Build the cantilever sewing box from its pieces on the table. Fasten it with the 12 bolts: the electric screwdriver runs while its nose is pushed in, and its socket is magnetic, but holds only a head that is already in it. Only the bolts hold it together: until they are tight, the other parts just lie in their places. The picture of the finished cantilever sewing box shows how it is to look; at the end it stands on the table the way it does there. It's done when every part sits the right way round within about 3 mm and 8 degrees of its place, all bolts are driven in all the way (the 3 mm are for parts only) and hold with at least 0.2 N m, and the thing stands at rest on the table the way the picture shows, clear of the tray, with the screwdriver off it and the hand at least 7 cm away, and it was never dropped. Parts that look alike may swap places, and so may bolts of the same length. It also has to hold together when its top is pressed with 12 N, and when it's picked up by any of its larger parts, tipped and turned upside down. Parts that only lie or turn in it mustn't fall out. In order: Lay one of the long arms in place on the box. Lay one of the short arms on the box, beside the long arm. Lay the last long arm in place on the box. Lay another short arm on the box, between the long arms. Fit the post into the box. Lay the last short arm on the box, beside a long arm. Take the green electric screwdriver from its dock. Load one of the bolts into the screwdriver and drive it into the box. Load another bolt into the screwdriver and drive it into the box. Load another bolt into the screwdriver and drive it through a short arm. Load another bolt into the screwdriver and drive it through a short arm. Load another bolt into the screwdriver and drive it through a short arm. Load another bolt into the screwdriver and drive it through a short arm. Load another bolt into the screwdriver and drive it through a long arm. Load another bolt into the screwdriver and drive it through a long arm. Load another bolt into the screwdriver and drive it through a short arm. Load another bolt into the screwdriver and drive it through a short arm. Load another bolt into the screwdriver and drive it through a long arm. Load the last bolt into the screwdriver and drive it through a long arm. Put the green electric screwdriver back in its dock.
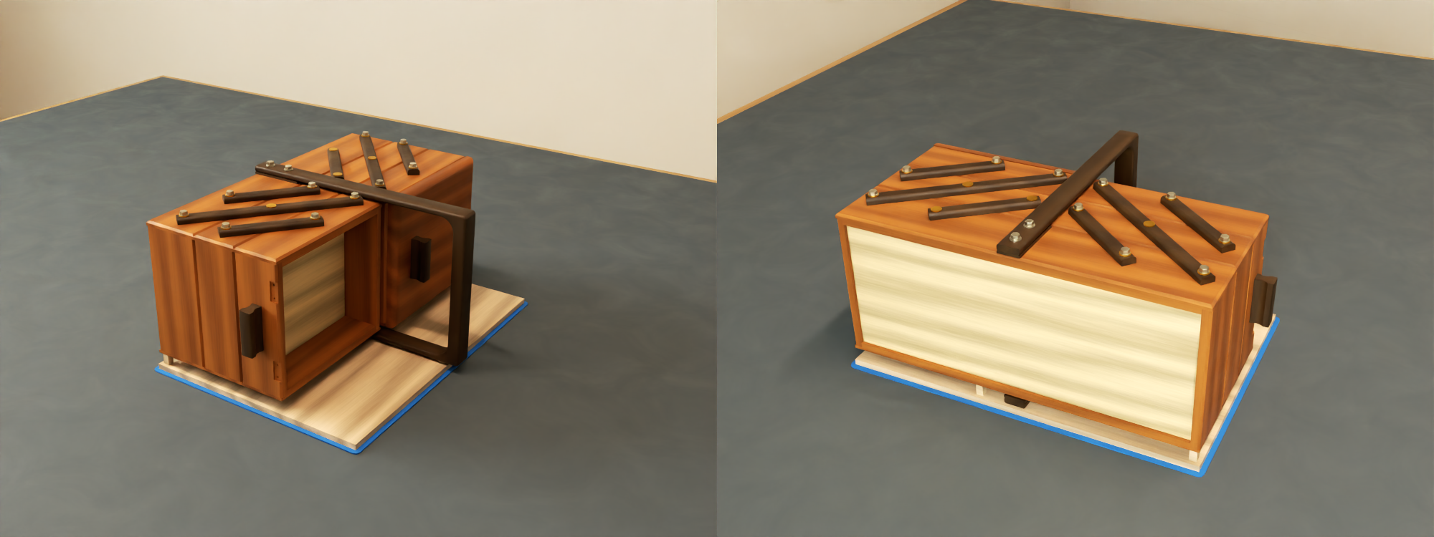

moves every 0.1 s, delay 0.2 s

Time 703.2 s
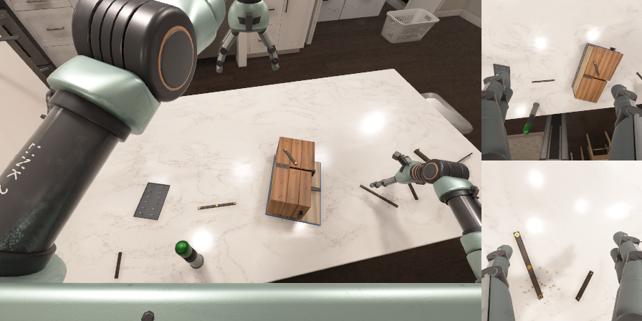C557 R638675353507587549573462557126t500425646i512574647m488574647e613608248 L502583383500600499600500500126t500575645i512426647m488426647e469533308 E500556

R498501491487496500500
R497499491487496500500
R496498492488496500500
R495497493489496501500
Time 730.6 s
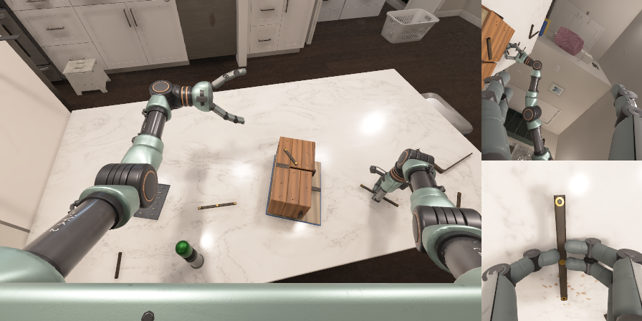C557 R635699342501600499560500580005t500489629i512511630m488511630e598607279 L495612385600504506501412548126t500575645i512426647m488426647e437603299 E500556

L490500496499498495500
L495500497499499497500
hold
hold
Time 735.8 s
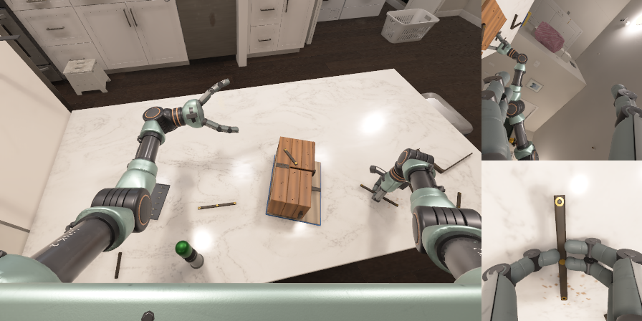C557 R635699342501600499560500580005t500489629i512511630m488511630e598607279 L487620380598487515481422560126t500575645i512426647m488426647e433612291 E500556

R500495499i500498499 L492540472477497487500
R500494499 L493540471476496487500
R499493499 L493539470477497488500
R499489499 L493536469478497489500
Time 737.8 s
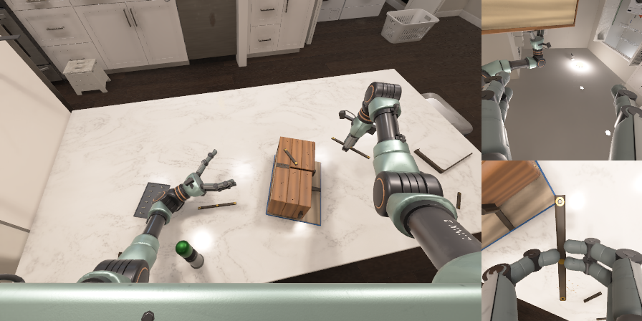C557 R597659374500600498562502578004t500489629i512511630m488510630e581602296 L480662350584471546454504588126t500575645i512426647m488426647e434630257 E500556

R453482515502497498500
R453485511501497499500
R452488508501497500500 L500499499
R449490505500496501500
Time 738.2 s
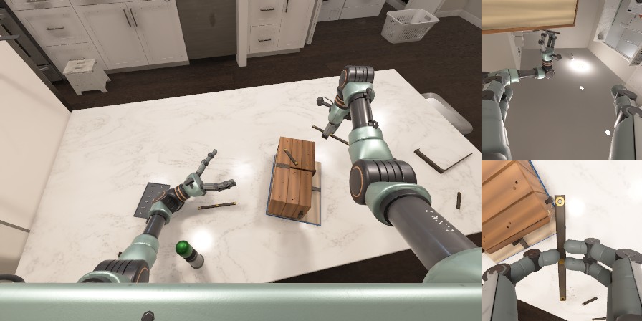C557 R577651382502600500559498580004t500489629i512511630m488510630e569599301 L481662350584471546454504588126t500575645i512426647m488426647e434630257 E500556

R448491504499496501500 L500499499
R448494499498496502500
R449497494496495503500
R453500490495495503500
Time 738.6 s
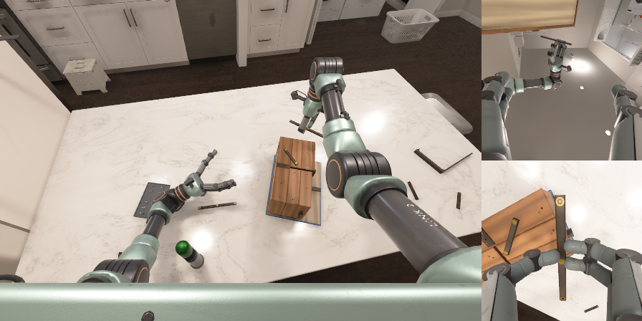C557 R555647385501600500555500584004t500489629i512511630m488510630e556596304 L481662350584471546454504588126t500575645i512426647m488426647e434630257 E500556

R458502488494496504500
R465502487494497504500
R473501487494497504500
R479503487494498504500
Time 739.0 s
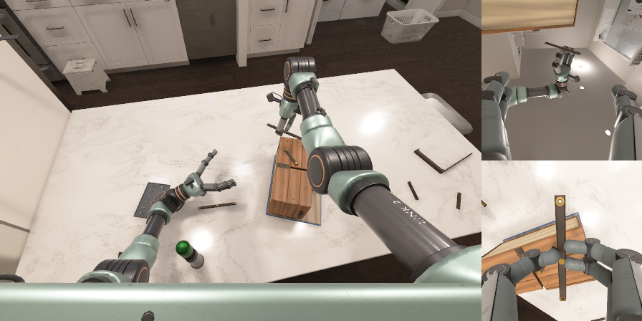C557 R537648381497600493550508586004t500489629i512511630m488510630e546593306 L481662350584471546454504588126t500575645i512426647m488426647e434630257 E500556

R486502489495498503500
R494501493i500498499
hold
R500499498
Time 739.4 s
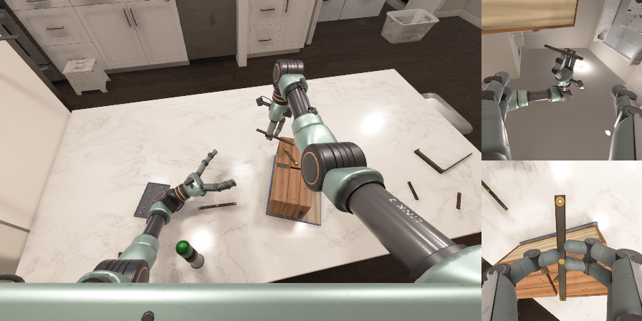C557 R526649376493598483545518587004t500489629i512511630m488510630e543591306 L481662350584471546454504588126t500575645i512426647m488426647e434630257 E500556

hold
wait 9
Rm500499500
hold
hold
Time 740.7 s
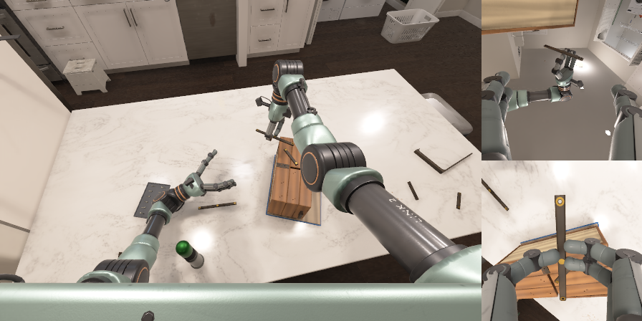C557 R526649376492598483545518587004t500489629i512511630m488510630e542591306 L481662350584471546454504588126t500575645i512426647m488426647e434630257 E500556

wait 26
Rm500498499
hold
hold
hold
hold
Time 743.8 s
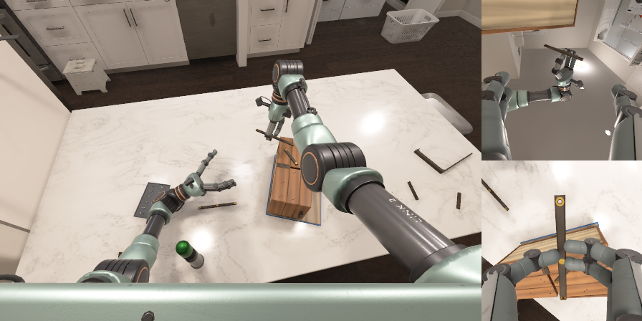C557 R526649376492598483545518587004t500489629i512511630m488510630e542591306 L481662350584471546454504588126t500575645i512426647m488426647e434630257 E500556

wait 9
R502499499501499499500
R504498500504495498500
R505497500507491497500
R508496500509487496500
R511495500509484496500
R514493498508481497500
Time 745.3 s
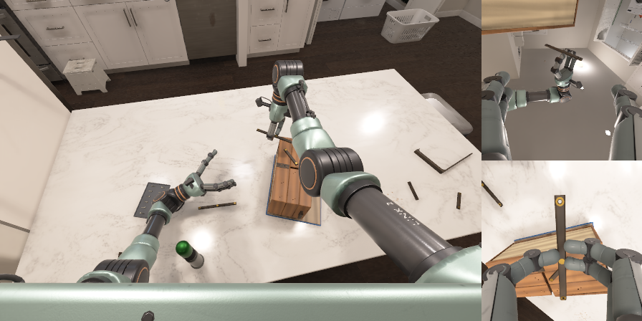C557 R528649377496599488540512591004t500489629i512511630m488510630e541594304 L481662350584471546454504588126t500575645i512426647m488426647e434630257 E500556

R515492495506479498500
R515493493503478498500
R513493492501478499500
R511494492500478500500
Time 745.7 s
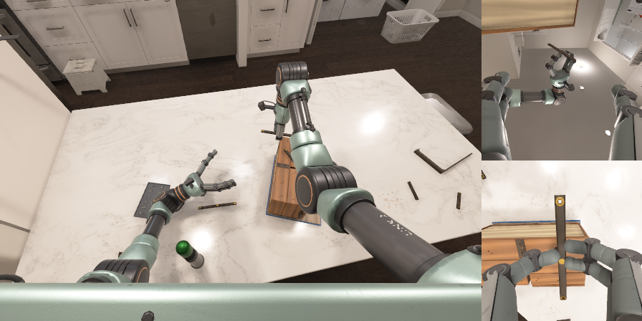C557 R533646377502600500514500599004t500489629i512511630m488510630e541602298 L481662350584471545454504588126t500575645i512426647m488426647e434630257 E500556

R511496492499478501500
R510498493498478502500
R509499494498478501500
R507500495498478501500
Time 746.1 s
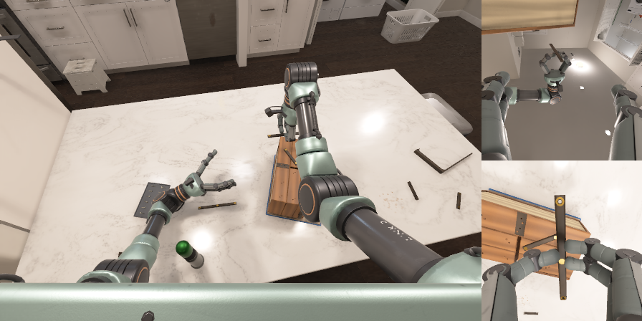C557 R538644374501600501480499598004t500489629i512511630m488510630e543606296 L481662350584471545454504588126t500575645i512426647m488426647e434630257 E500556

R507502496499478501500t500502499
R507503497500478500500
R507505497501478499500
R507506498501478499500
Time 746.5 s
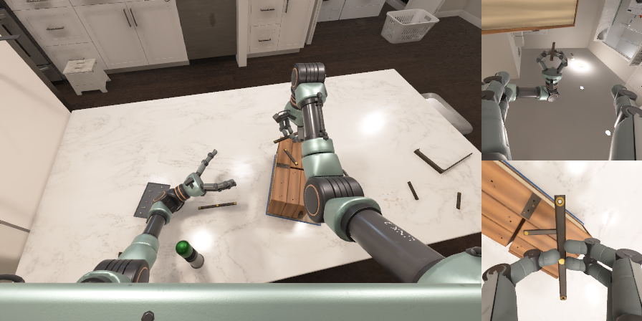C557 R541645373500600499449501586004t500489629i512511630m488510630e546607295 L481662350584471545454504588126t500575645i512426647m488426647e434630257 E500556

R507507499501478499500t500503499
R507507499501479498500
R507507498501478498500
R506505497501478499500
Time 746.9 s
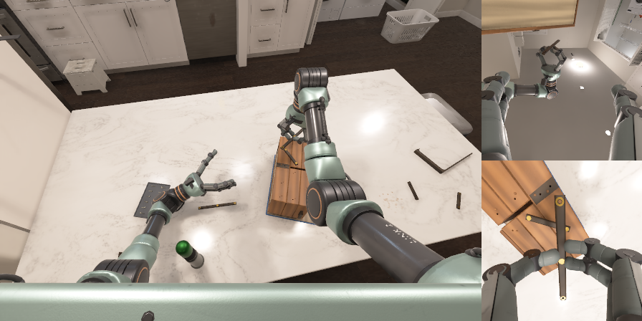C557 R543648373501600501424500565004t500489629i512511630m488510630e547608294 L481662350584471545454504588126t500575645i512426647m488426647e434630257 E500556

R506503497501478500500
R506500497500479500500t500503498
R506498497500478500500
R506498496499478501500
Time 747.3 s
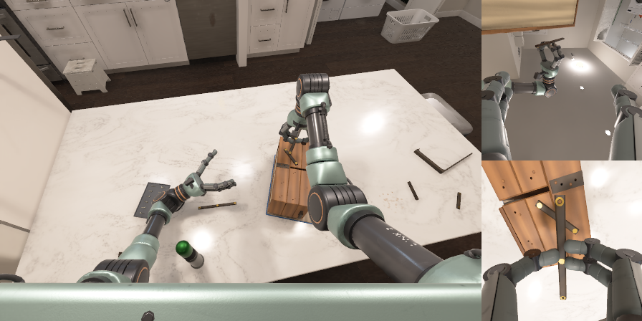C557 R546651372502600502407501536004t500489630i512511630m488510630e549610292 L481662350584471545454504588126t500575645i512426647m488426647e434630257 E500556

R506498495499478502500
R506497495499478502500
R506497494499478503500
R505498493499478503500
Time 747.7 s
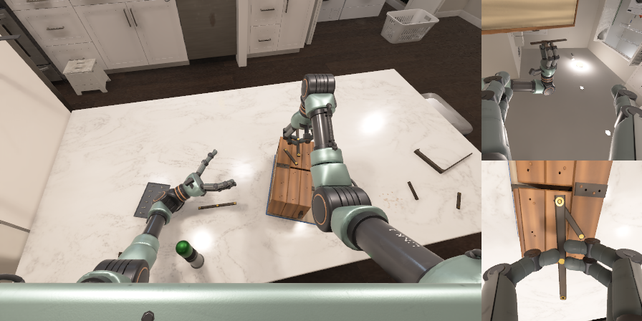C557 R548650371500600502400500504004t500489630i512511630m488510630e551611292 L481662350584471545454504588126t500575645i512426647m488426647e434630257 E500556

R505500493499479503500
R504504494500480503500
R503509495500482503500
R502517495500487502500
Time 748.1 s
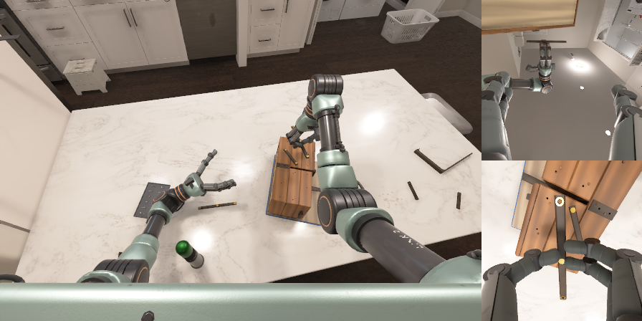C557 R550650368496600500404496472004t500489630i512511630m488510630e554612291 L481662350584471545454504588126t500575645i512426647m488426647e434630257 E500556

R501521495500493501500
R499520496500497501500
R499515498
R500507499
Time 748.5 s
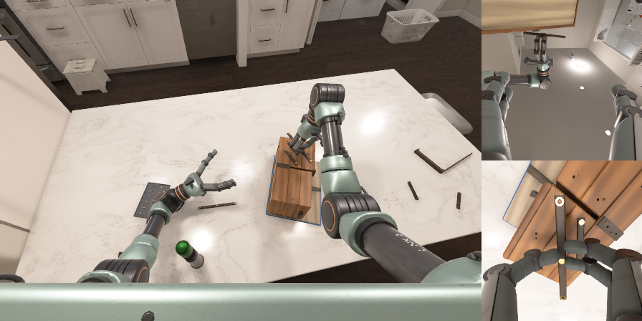C557 R551657366493600498412493453004t500489630i512511630m488510630e556614289 L481662350584471546454504588126t500575645i512426647m488426647e434630257 E500556

hold
R500499499
hold
hold
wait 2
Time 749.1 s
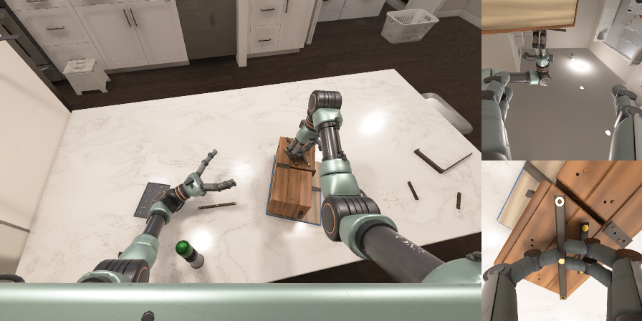C557 R550661366492600498412492452004t500489630i512511630m488510630e556615288 L481662350584471546454504588126t500575645i512426647m488426647e434630257 E500556

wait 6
Rt500503497
hold
hold
Rt500503498
hold
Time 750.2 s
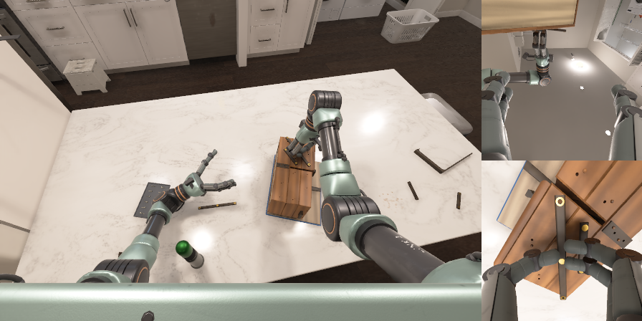C557 R550661366492600498412492452004t500489629i512511630m488510630e556615288 L481662350584471545454504588126t500575645i512426647m488426647e434630257 E500556

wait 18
R500500499
R501501501
R501502502
R501502503
R501503501
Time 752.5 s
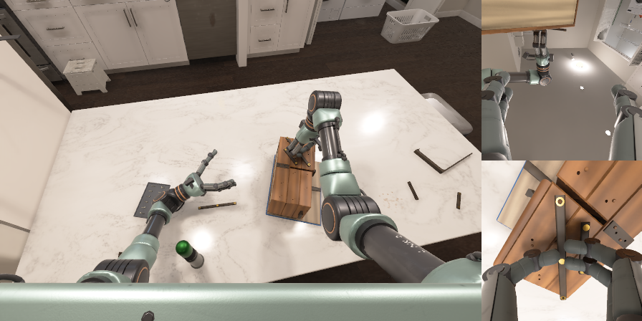C557 R551662366492600498412492452004t500489629i512511630m488510630e556615288 L481662350584471545454504588126t500575645i512426647m488426647e434630257 E500556

R501503500
R501503499
R501502499
R501502499
